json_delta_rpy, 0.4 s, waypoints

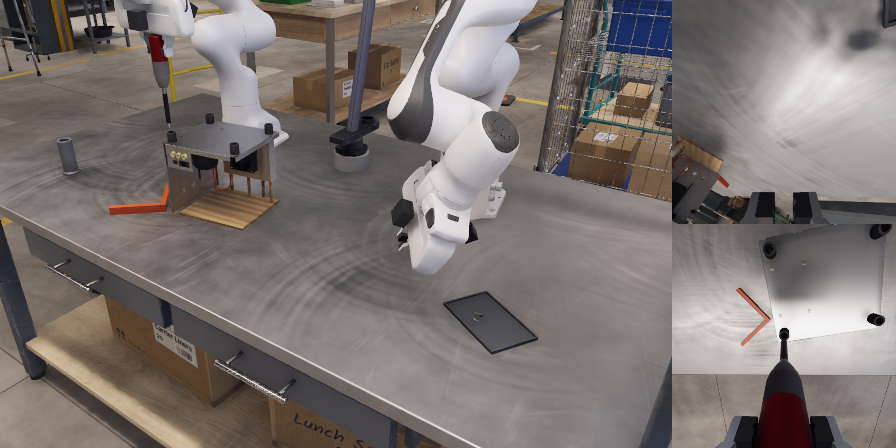R 479 -163 1149, 0 0 -100, 0 100 0, 34. L 463 429 880, 0 -52 -85, 76 56 -34, 12. Camera 1266 853 1408, -71 -51 -48, -58 81 0

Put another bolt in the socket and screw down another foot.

{"right": {"position": {"x": 0.1, "y": 0.1, "z": 0.9}, "grip": 0.00}, "left": {"position": {"x": 0.1, "y": 40.6, "z": -15.4}, "rotation": {"roll": 10.3, "pitch": -9.2, "yaw": -22.4}}}
